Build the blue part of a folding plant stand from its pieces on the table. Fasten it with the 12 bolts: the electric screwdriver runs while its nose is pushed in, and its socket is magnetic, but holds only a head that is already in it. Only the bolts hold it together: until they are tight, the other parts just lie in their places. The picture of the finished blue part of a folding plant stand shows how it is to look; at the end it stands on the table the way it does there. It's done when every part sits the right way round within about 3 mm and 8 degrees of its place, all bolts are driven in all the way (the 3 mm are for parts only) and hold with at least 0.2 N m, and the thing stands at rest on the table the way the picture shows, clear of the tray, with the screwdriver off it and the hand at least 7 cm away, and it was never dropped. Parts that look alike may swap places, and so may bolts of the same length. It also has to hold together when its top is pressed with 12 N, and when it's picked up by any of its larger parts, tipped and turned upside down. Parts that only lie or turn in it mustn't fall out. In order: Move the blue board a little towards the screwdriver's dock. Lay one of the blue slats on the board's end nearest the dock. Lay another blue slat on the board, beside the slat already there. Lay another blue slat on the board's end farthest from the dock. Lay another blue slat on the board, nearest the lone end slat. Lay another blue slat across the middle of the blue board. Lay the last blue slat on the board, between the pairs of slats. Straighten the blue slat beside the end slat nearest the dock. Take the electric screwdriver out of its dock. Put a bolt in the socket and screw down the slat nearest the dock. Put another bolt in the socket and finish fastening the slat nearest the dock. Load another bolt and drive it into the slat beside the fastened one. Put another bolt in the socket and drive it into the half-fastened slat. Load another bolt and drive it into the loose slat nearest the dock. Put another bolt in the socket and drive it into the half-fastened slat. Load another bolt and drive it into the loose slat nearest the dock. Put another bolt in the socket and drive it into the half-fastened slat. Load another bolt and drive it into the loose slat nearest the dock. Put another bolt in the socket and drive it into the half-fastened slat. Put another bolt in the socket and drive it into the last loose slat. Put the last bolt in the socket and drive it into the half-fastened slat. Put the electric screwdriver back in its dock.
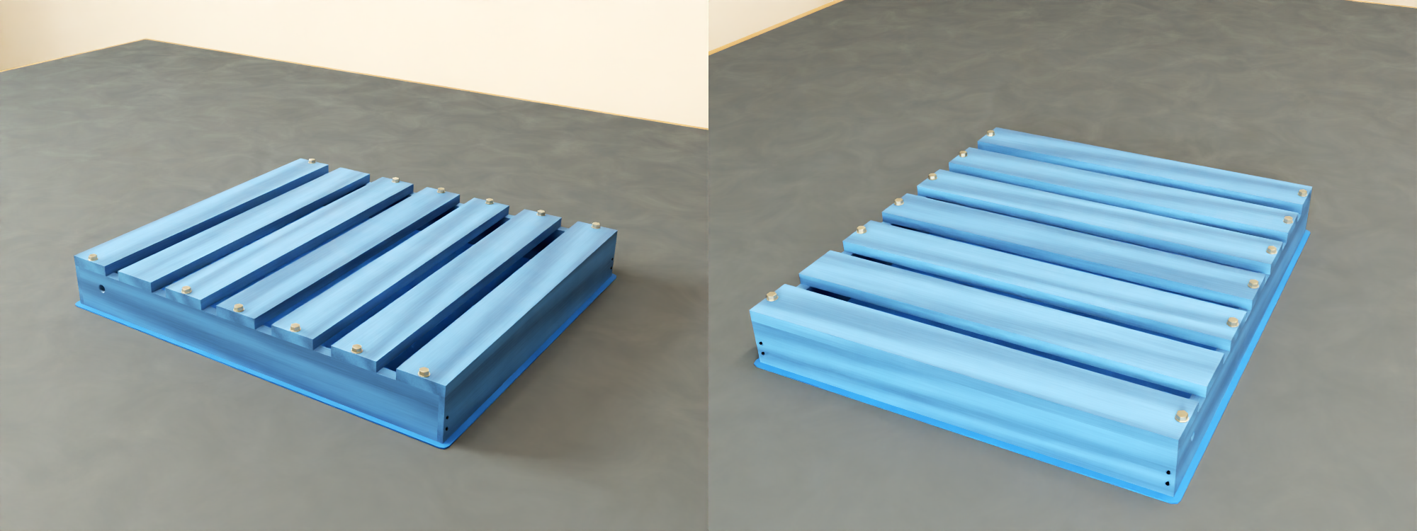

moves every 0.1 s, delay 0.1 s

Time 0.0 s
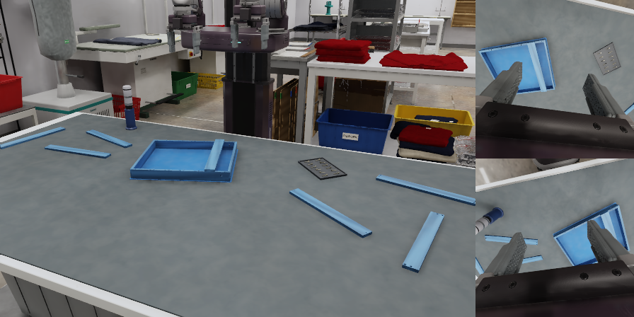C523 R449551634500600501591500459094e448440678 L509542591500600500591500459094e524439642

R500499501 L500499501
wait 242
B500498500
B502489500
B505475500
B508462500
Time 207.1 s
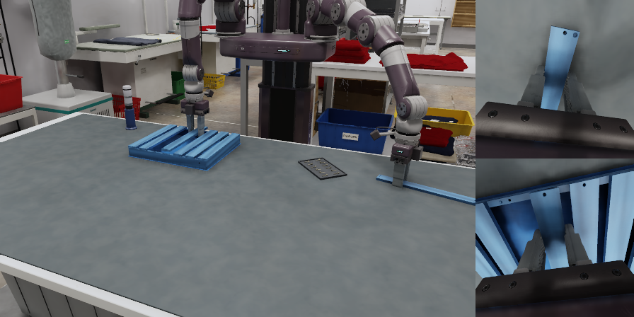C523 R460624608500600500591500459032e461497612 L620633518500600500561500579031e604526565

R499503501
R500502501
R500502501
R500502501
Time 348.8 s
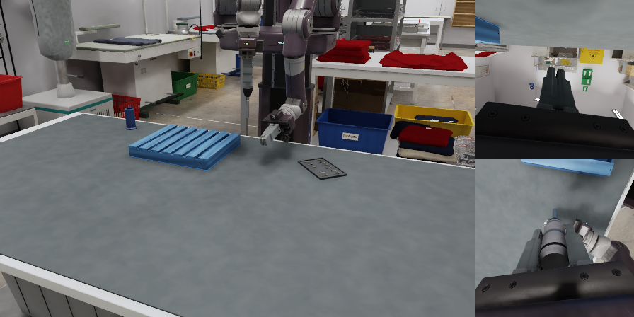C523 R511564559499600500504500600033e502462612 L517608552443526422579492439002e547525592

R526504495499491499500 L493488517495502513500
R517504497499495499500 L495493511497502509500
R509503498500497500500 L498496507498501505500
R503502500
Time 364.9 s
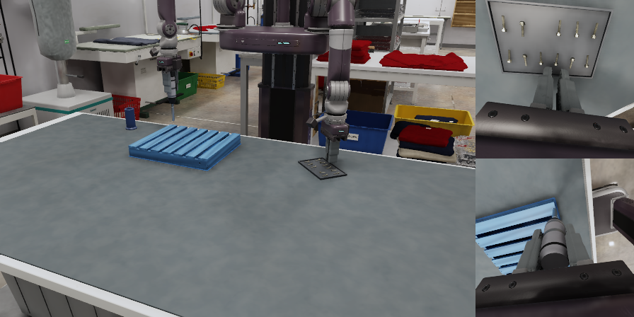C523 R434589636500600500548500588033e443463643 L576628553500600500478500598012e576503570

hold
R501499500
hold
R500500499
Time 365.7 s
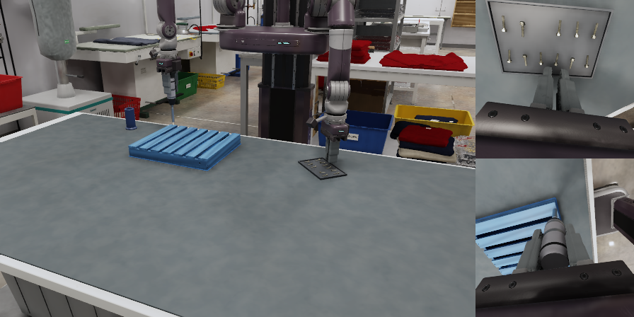C523 R434590635500600500548500588033e443463642 L576628553500600500478500598012e576503570

R502499501
R501499502
R500499502
R499499502
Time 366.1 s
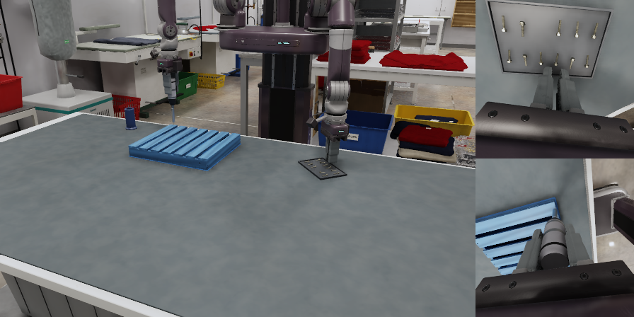C523 R434590635500600499548501588033e443463642 L576628553500600500478500598012e576503570

R499499502
R499499502
R499500502
R500501501
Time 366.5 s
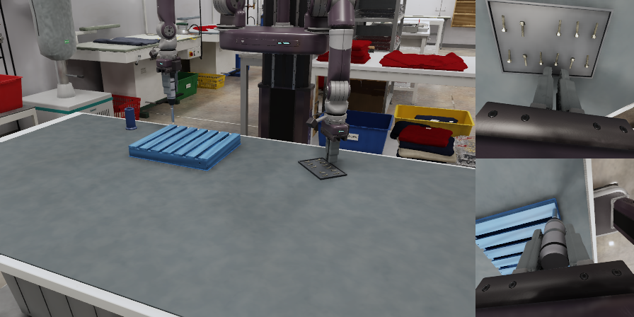C523 R434590636501600499548500588033e443464643 L576628553500600500478500598012e576503570

R502501500
hold
hold
hold
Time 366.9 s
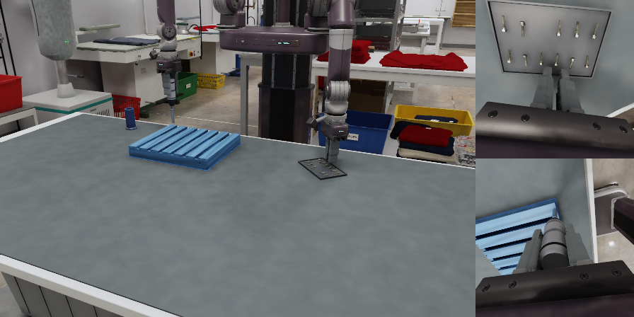C523 R434591635500600500548500588033e443464642 L576628553500600500478500598012e576503570

hold
R501499501e511503508
hold
hold
hold
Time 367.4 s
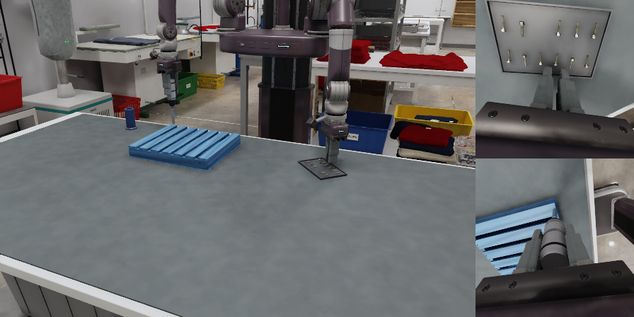C523 R434590636500600499548501588033e446465645 L576628553500600500478500598012e576503570

hold
hold
hold
hold
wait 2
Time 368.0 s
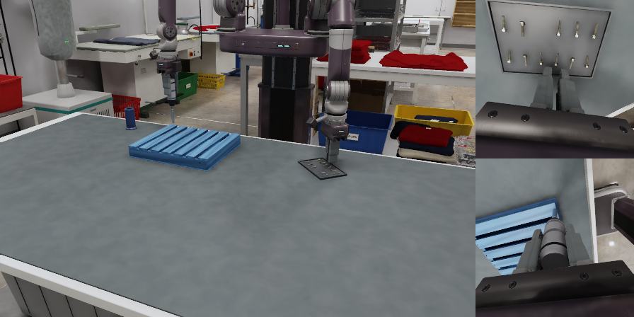C523 R434591635500600499548500588033e446465644 L576628553500600500478500598012e576503570

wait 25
R501500501 L498499500
R501501501 L495500499
R500503501 L492501498500501500500
R500504501 L489502498
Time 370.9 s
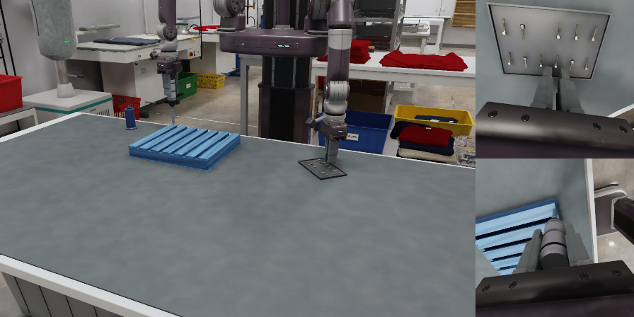C523 R434591635500600499548500588033e445466644 L574628552500600500478500598012e574504570

R500504502 L487502498499501500500
R500503502 L487502497
R500503501 L490503498
L494504500
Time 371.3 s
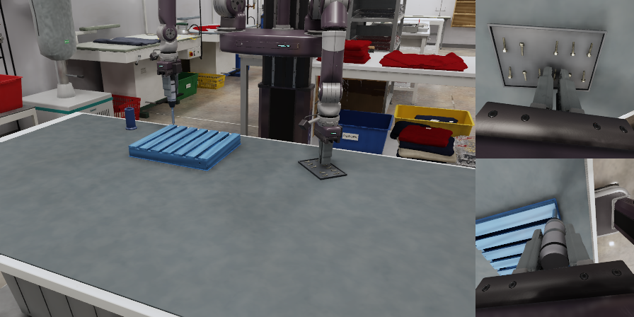C523 R434592635500600499548500588033e445467644 L569630551500600500479500598012e570506570

L498504500
L500503500
R501503502 L500502501
hold
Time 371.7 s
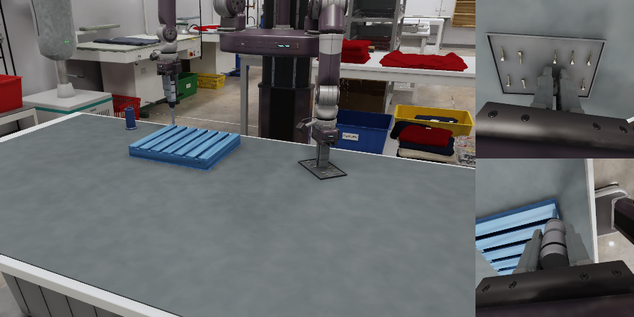C523 R434592635500600499548500588033e445467644 L568632550500600500479500598012e570508570

hold
hold
hold
R500503501
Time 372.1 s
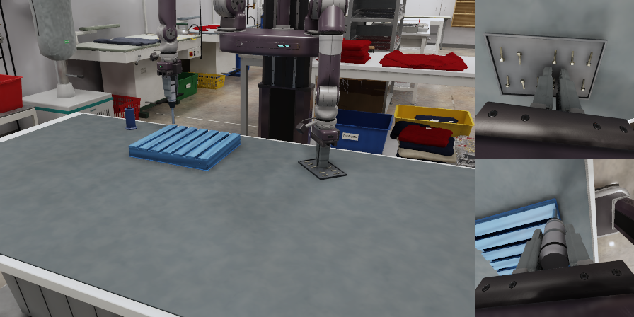C523 R434593635500600499548501588033e445467644 L568632550500600500479500598012e570508570

hold
hold
hold
hold
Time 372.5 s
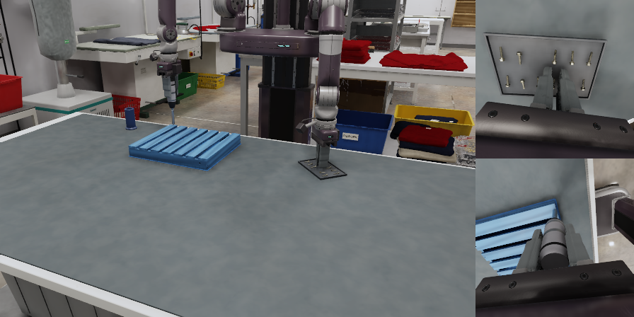C523 R434593635500600499548500588033e445467644 L568632551500600500479500598012e570508570

R500503502
hold
hold
hold
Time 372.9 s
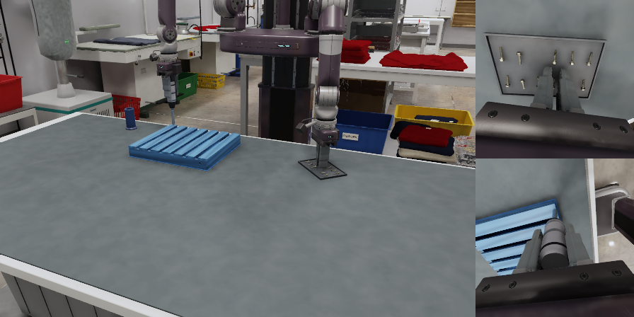C523 R434593635500600499548500588033e445467644 L568632551500600500479500598012e570508570

hold
R501503501
hold
R501503502
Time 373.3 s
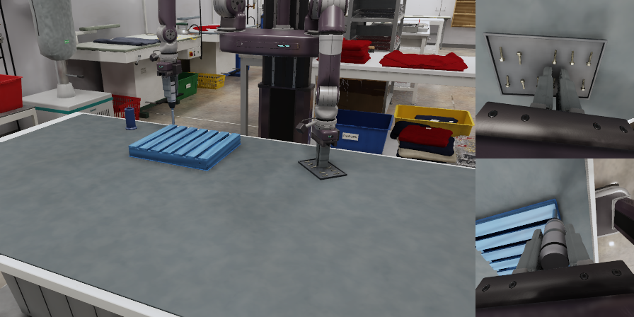C523 R434593635500600499548500588033e444467644 L568632551500600500479500598012e570508570

hold
hold
hold
hold
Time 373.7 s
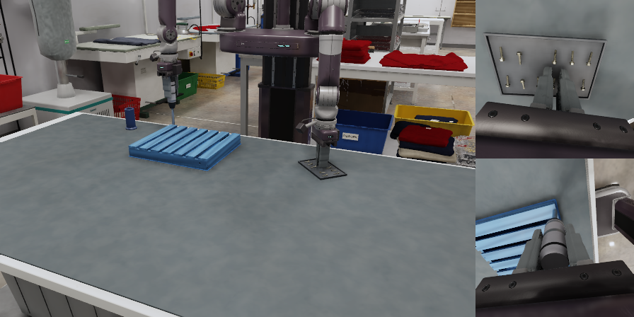C523 R434593636500600499548501588033e445467644 L568632551500600500479500598012e570508570

hold
R500503501
hold
hold
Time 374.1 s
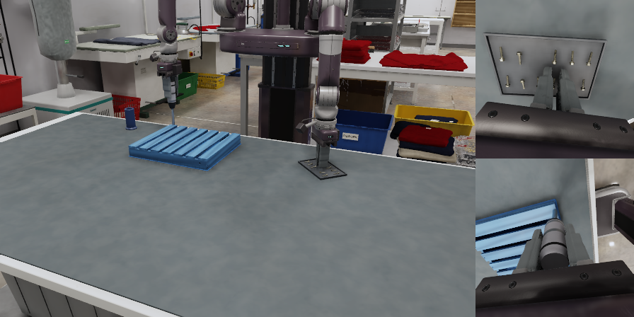C523 R434593635500600499548500588033e444468644 L568632551500600500479500598012e570507570

hold
hold
R501503502
hold
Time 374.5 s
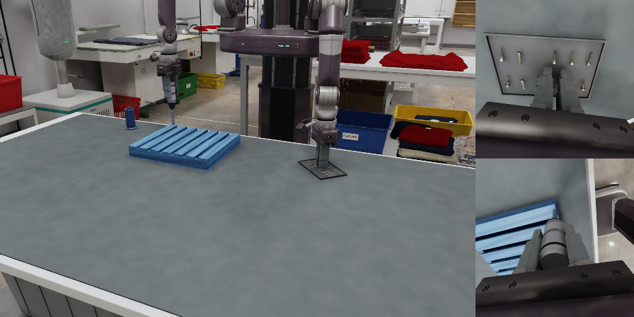C523 R434594635500600499548500588033e444468644 L568632551500600500479500598012e570508570

hold
hold
hold
hold
